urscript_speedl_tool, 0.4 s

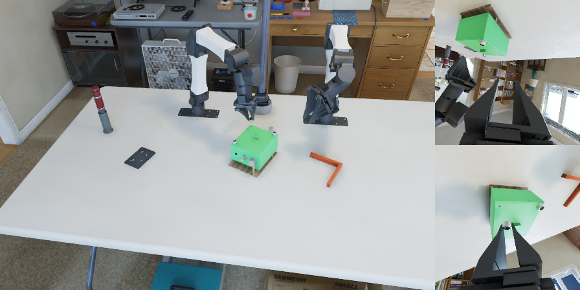R 90 823 1157, 12 93 -35, 95 -21 -23, 17. L 297 777 1071, -79 49 -36, 42 1 -91, 32. Camera 979, -3 64 77, 100 5 0

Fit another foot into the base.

speedl(in_tool([0.058, -0.015, 0.044, 0.25, -0.49, -0.35]), a=5) # right
rq_move(203) # right
speedl(in_tool([0.003, 0.003, -0.002, 0.00, 0.01, 0.04]), a=5) # left
rq_move(146) # left
